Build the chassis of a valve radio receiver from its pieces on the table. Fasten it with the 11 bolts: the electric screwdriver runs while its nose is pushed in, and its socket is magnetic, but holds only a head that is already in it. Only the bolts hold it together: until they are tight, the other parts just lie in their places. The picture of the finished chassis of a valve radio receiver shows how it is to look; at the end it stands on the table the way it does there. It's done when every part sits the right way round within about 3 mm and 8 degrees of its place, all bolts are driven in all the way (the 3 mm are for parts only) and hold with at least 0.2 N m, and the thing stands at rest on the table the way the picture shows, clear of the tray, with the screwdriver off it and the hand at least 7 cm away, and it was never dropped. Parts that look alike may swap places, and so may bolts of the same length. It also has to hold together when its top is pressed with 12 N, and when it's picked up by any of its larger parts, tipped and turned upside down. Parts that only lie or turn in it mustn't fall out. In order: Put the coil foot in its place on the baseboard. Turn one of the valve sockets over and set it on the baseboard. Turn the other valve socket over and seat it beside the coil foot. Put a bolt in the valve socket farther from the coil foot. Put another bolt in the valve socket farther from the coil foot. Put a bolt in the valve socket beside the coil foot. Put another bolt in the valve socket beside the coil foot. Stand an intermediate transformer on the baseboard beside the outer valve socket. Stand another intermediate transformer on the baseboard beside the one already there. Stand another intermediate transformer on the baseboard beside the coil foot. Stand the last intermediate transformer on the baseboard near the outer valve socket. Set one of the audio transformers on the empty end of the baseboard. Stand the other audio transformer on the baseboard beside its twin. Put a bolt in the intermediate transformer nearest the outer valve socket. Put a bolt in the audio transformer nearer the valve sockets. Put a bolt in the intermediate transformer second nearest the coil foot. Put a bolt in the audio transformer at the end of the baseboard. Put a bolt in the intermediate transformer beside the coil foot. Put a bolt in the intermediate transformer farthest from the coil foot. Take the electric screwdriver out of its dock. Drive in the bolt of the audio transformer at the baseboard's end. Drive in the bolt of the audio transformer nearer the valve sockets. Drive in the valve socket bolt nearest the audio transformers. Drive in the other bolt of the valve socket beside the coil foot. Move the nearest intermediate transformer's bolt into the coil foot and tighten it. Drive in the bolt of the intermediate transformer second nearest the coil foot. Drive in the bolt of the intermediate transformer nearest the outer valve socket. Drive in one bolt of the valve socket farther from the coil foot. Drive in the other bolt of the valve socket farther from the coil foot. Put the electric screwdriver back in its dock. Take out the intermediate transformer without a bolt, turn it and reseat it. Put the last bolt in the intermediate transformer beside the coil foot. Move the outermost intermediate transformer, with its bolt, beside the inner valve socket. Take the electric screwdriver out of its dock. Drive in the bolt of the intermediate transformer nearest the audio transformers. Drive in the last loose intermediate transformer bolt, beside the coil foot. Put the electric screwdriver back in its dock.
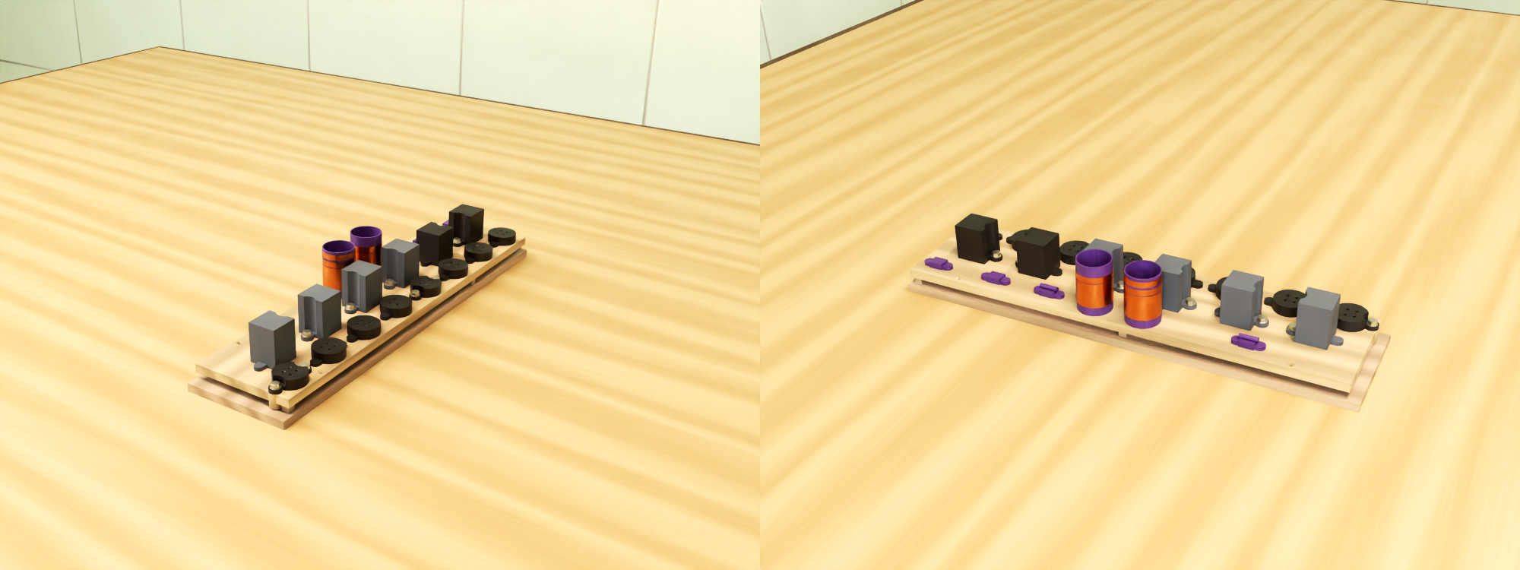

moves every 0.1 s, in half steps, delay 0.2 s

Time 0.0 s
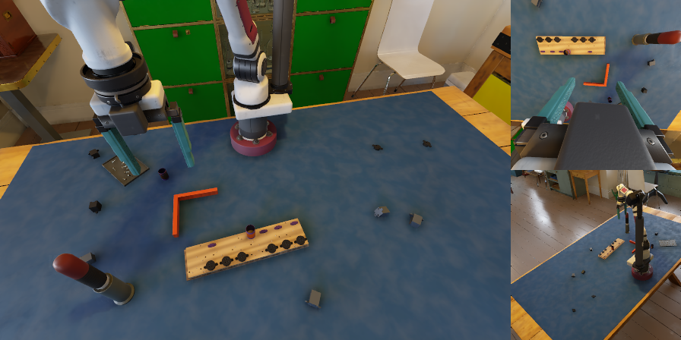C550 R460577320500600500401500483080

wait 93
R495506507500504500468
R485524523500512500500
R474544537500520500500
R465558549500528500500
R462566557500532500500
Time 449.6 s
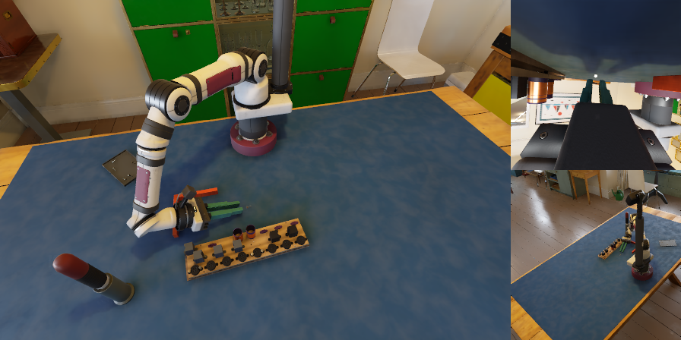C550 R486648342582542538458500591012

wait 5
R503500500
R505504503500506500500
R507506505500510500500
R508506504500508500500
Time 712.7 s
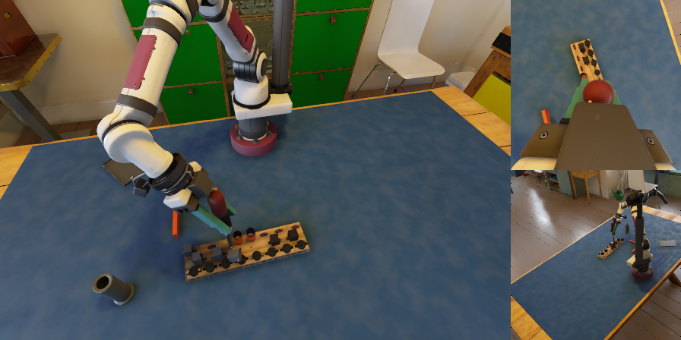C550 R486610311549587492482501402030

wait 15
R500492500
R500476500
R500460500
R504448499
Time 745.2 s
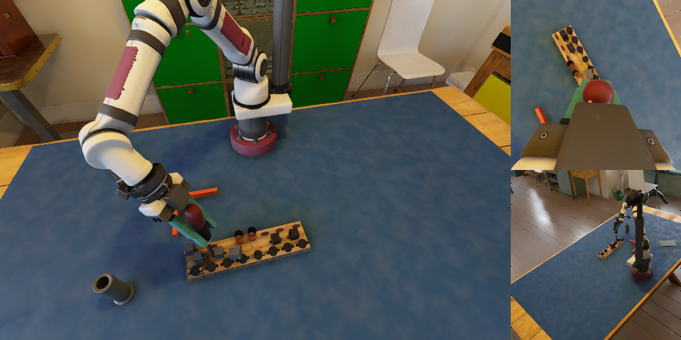C550 R474615306546588484466500406030

R503500500
R502502499
R500504500
R500506500
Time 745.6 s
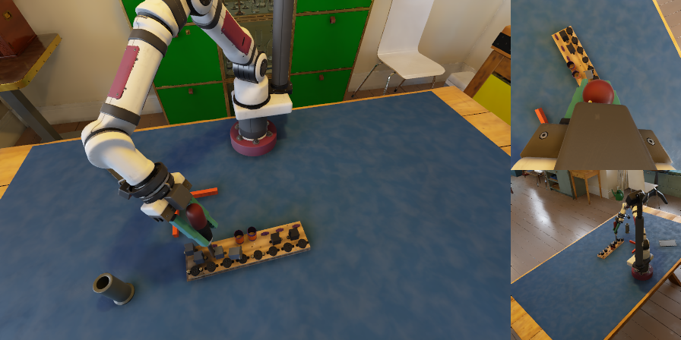C550 R475615306545588484466500406030

R500506500
hold
hold
R501506502
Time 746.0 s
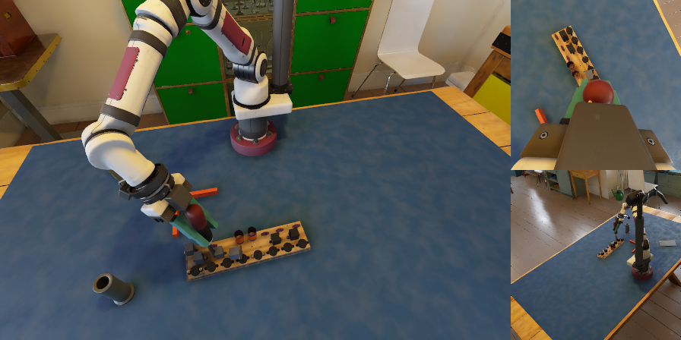C550 R475615306545588484466500406030

hold
hold
R502506499
hold
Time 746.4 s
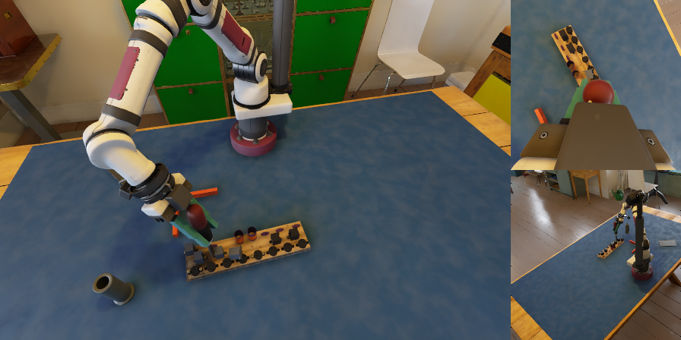C550 R475615306545588483466500406030

hold
hold
R500506500
hold
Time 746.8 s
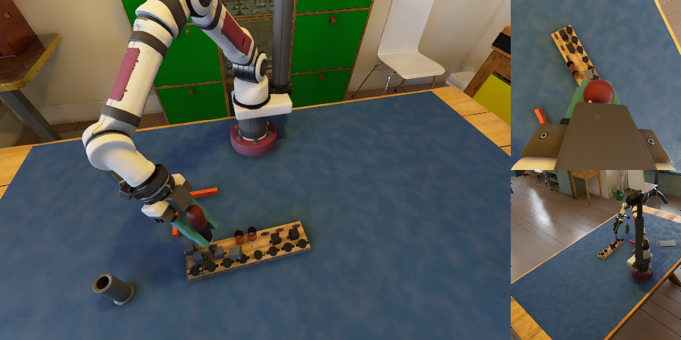C550 R475615306545588484466500406030

hold
hold
R500506500
hold
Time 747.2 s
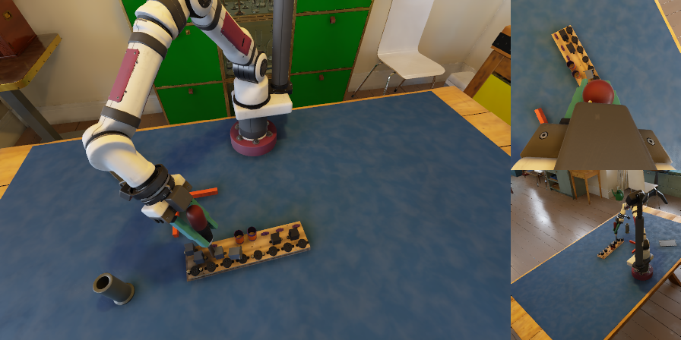C550 R475616306546588484466501406030

hold
R502504499
hold
hold
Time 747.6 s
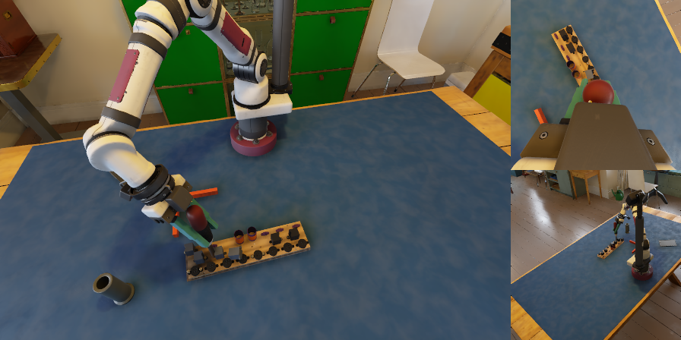C550 R475616306546588484466501406030

R500506500
hold
hold
hold
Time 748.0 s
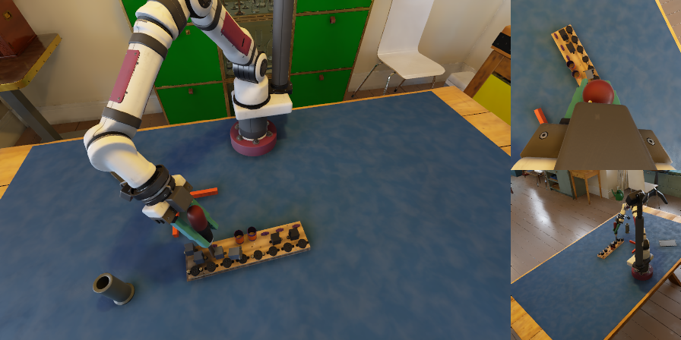C550 R475616306545588484466500406030

hold
hold
hold
hold
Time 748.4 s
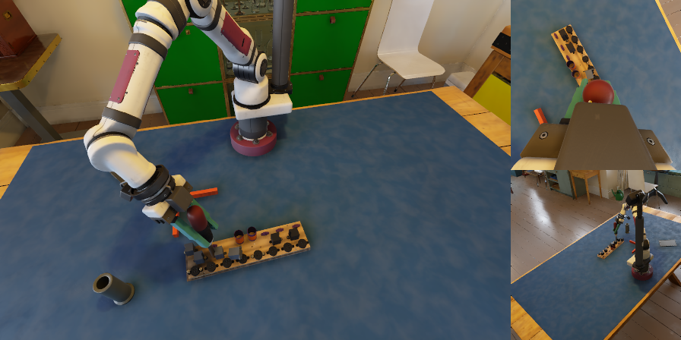C550 R475616306545588484466500406030

hold
R500506500
hold
hold
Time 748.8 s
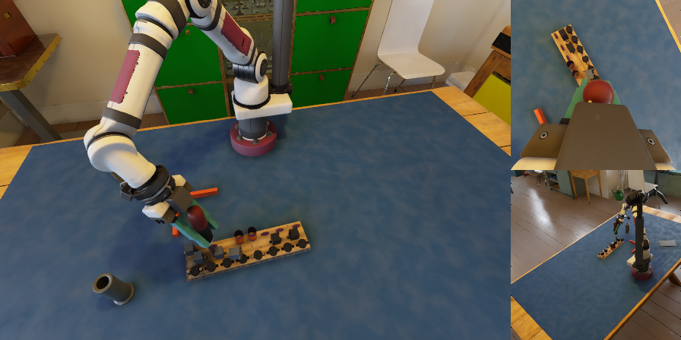C550 R475616306545588484466500406030

R502506499
hold
hold
hold
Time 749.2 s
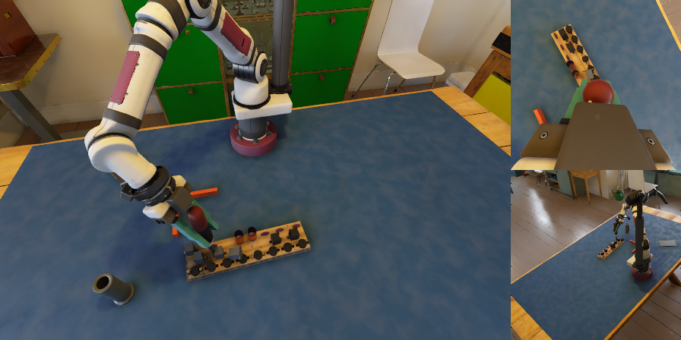C550 R475617306545588484466500406030

hold
hold
R500506500
hold
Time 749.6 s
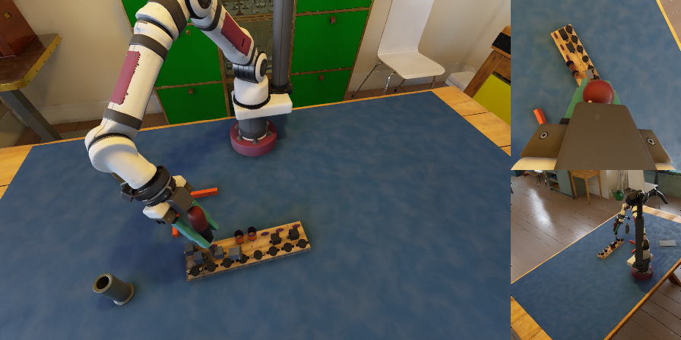C550 R475617306545588484466500406030

hold
hold
hold
R500506500
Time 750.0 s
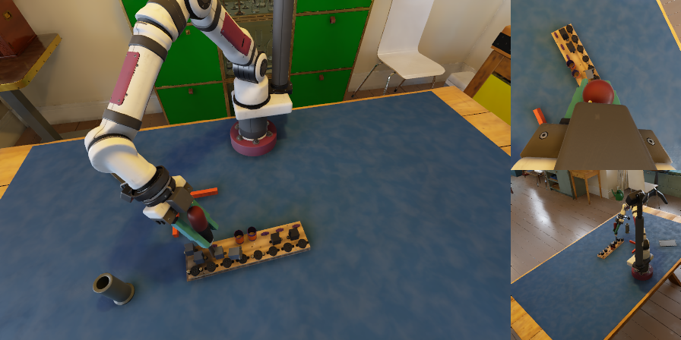C550 R475617306546588484467500406030

hold
hold
hold
hold
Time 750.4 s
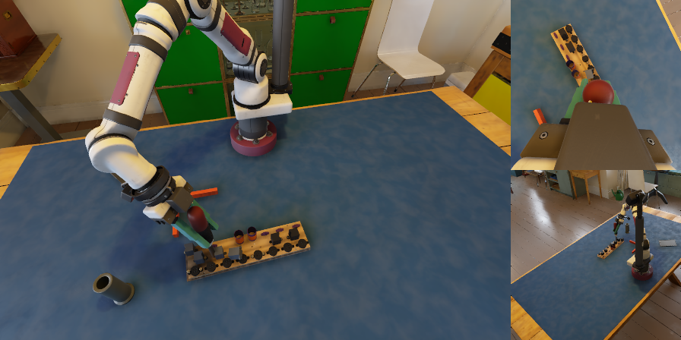C550 R475617306546588484466500406030

hold
R502500499
R502498499
hold
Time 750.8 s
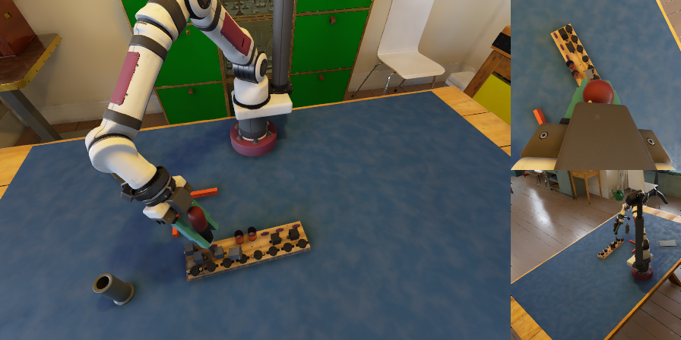C550 R475617306545588484466500406030

hold
hold
hold
hold
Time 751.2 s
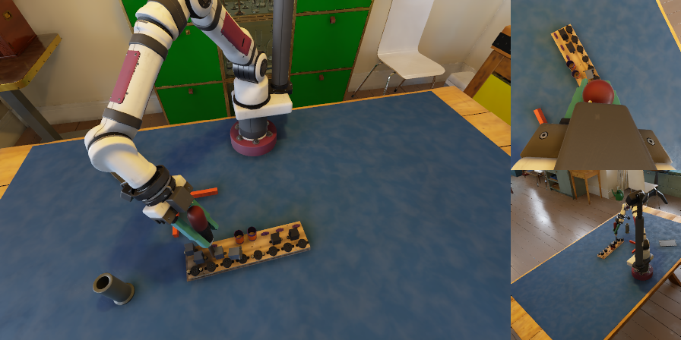C550 R475617306545588484466500406030

hold
hold
hold
hold
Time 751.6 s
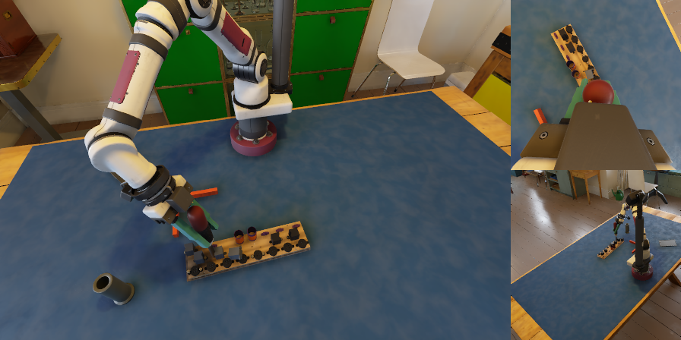C550 R475617306545588484466500406030

hold
hold
R497502500499500498500
R496502501499500496500
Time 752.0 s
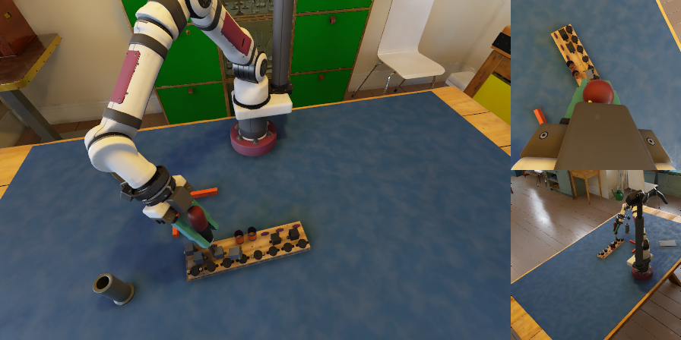C550 R475617306545588484466500406030

R486500501497500490500
R477500503495500481500
R468502505494500474500
R464504506493502472500
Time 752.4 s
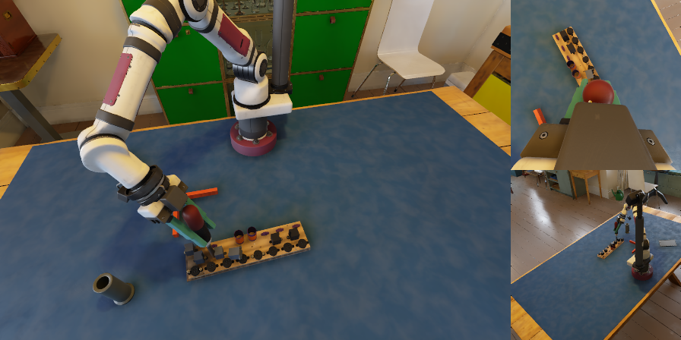C550 R473616307551584483466501406030

R464506506494502471500
R464506506493500472500
R471506506495500478500
R480504504497502487500
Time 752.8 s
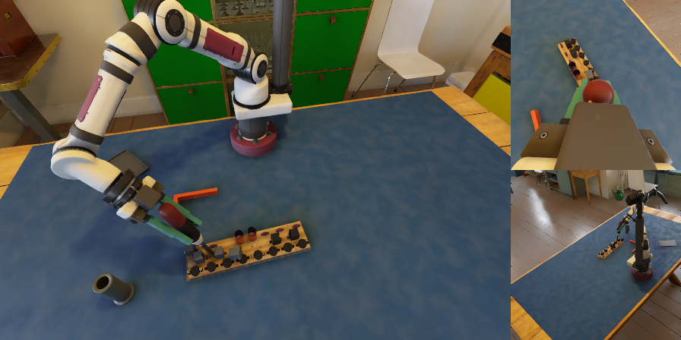C550 R465616308571567479467505406030

R490500500499502496500
R496498501500500500500
R497494500
R496488501
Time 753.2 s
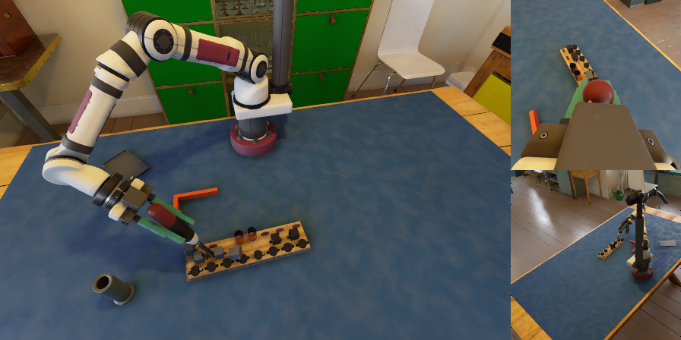C550 R462617309576561478467506406030

R494470502
R493452501501500502500
R503454497502500512500
R520468496505500525500
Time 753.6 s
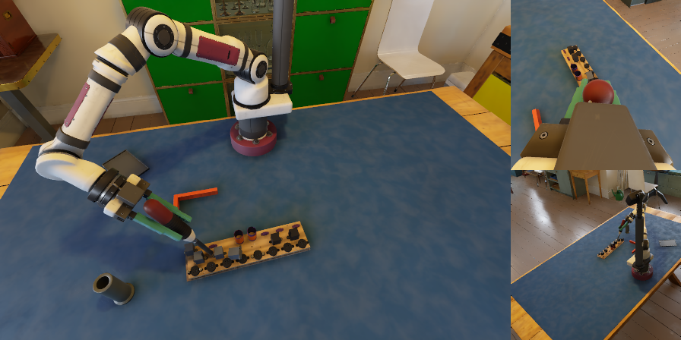C550 R461612309575562477467506406030

R532480495507500531500
R535490495507498533500
R533500496507498533500
R532506497507500531500
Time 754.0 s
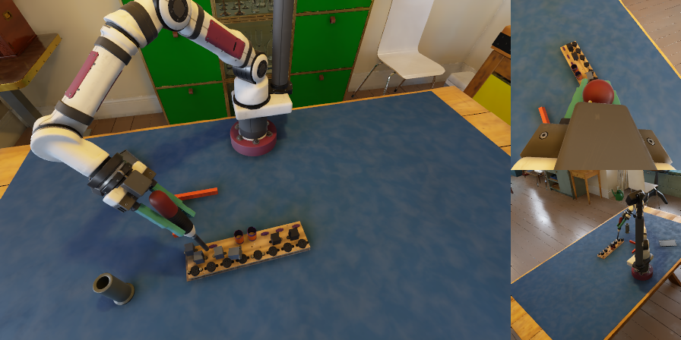C550 R467607308559578481466503406030

R522518498504500520500
R510528500502500509500
R503522500
R500508500501500502500
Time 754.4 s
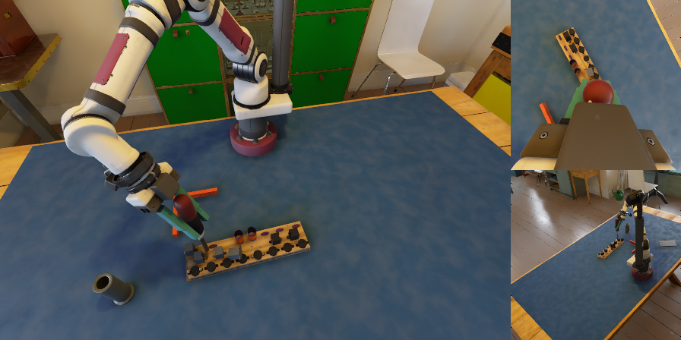C550 R472610307547587483466500406030

R498500501
hold
hold
hold
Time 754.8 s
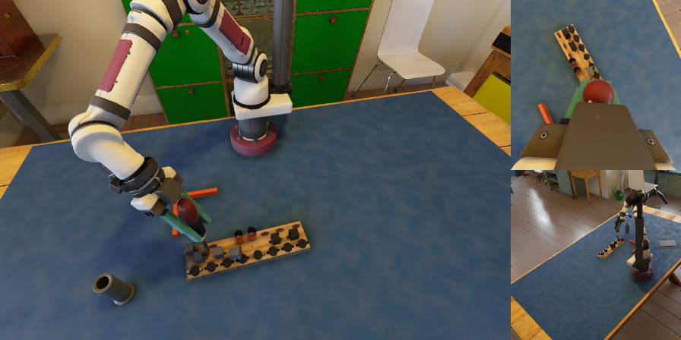C550 R472612308546587484466501406030

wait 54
R499500498
R498500494
R495502491
R495502491
R495502491
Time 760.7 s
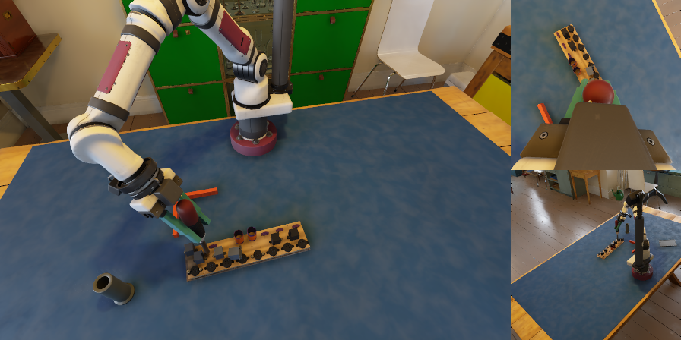C550 R471612307546587484466501406030

R495502494
R496504495
R497504497
R499502498
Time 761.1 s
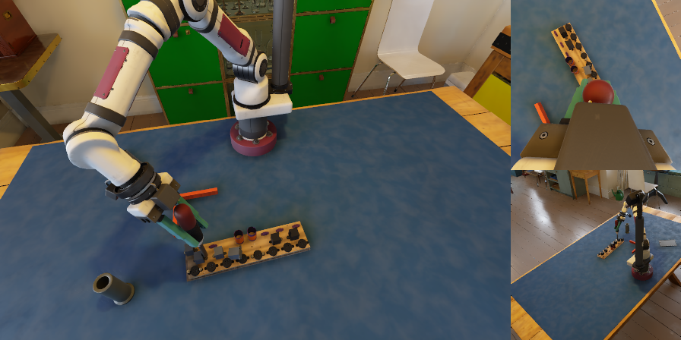C550 R470613305546587484466501406030

R501502502
R504504502
R501502502
R497502503
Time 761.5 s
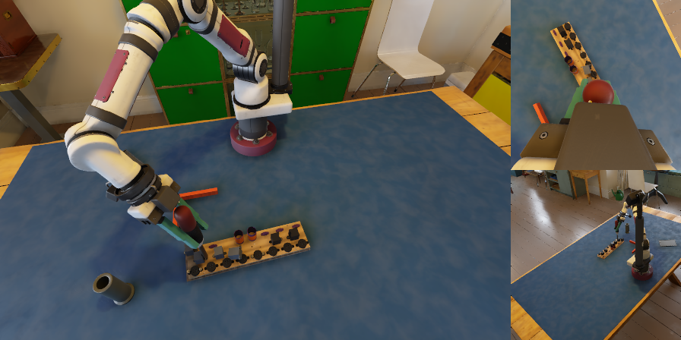C550 R470614305546587484466501406030

R494500499
R496500498
R499500496
R503500495
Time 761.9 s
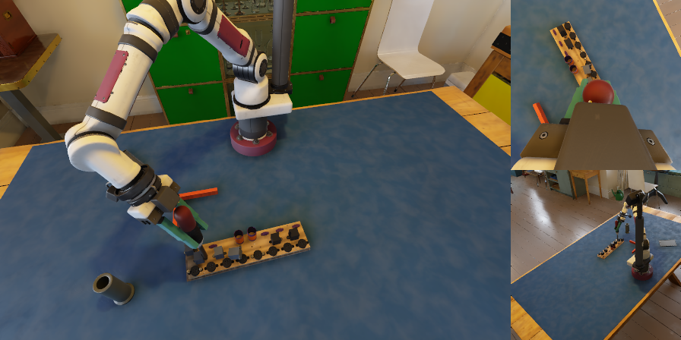C550 R470615305546587484466501406030

R504500499
R505500503
R503496503
R498494501
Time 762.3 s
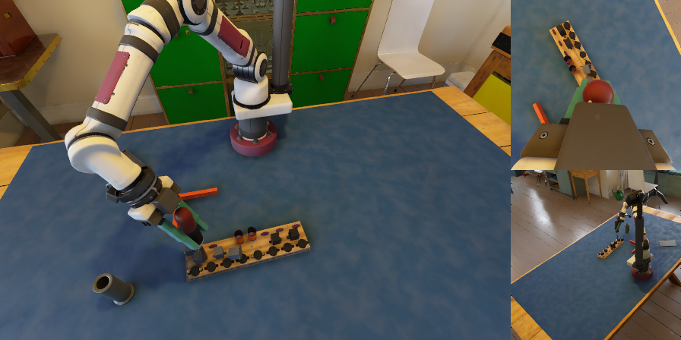C550 R470615305545588484466501406030

hold
R499500498
R499502498
R499504498
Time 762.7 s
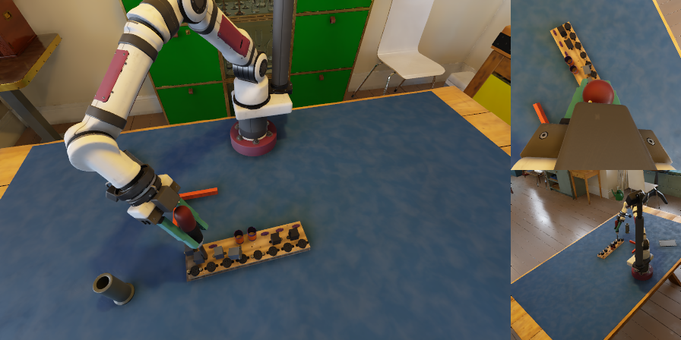C550 R470614305546587484466501406030

R500504500
R500506500
R500506500
R500506500
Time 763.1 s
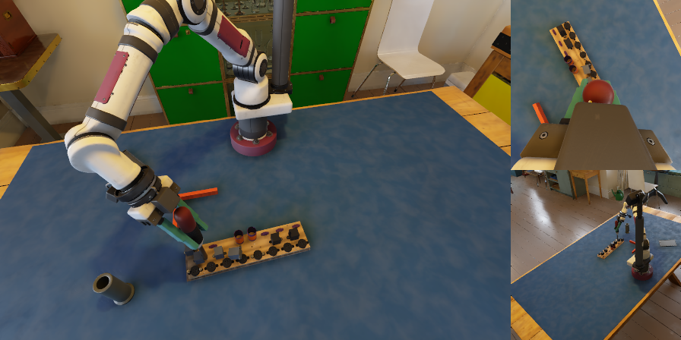C550 R470615305546588484466501406030

R500506500
hold
hold
R500506500
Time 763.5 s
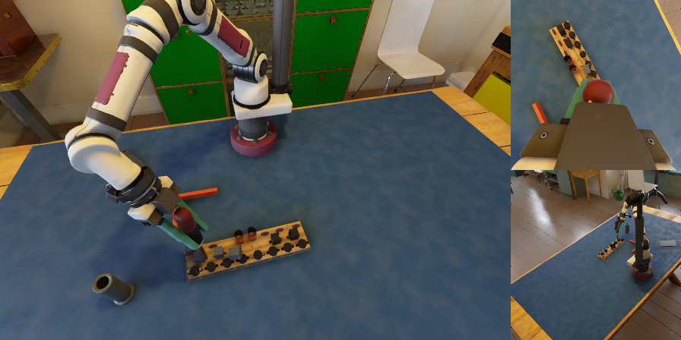C550 R470615305546588484466501406030

hold
hold
R502504499
hold
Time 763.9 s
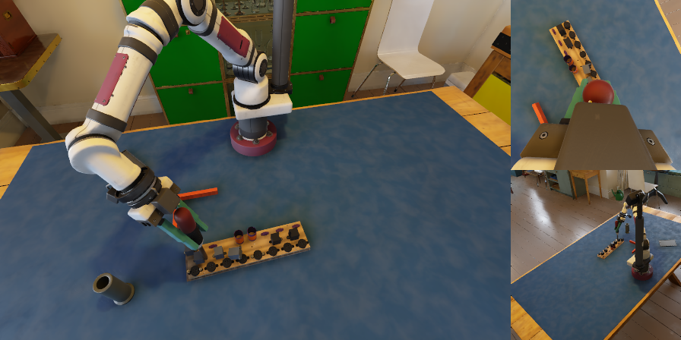C550 R470615305546587484466501406030

hold
R500506500
hold
hold
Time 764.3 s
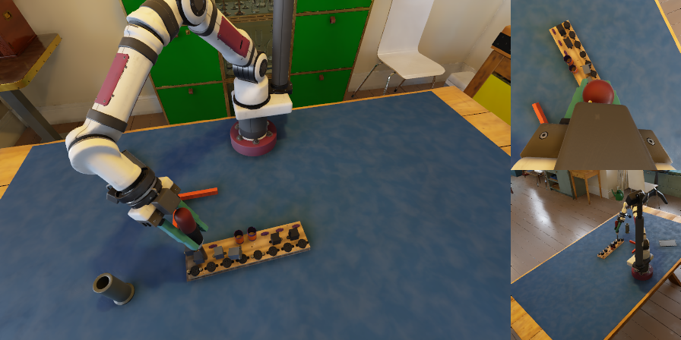C550 R470615305546588485466501406030

hold
R501506502
hold
R500506500
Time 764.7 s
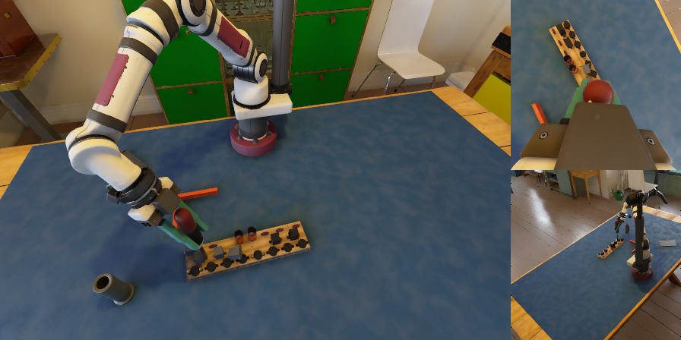C550 R470616305546588484466501406030

hold
hold
hold
hold
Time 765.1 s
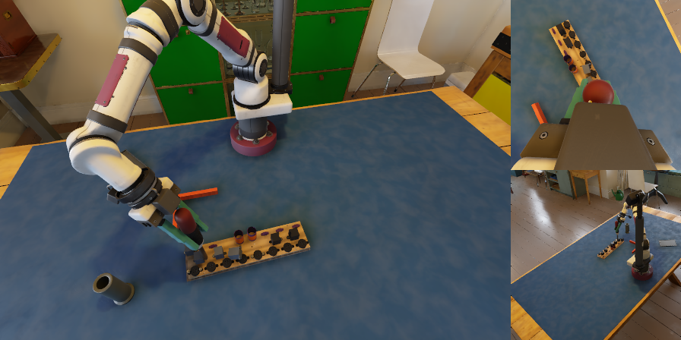C550 R470616305546587484466501406030

hold
R500506500
hold
R501506502
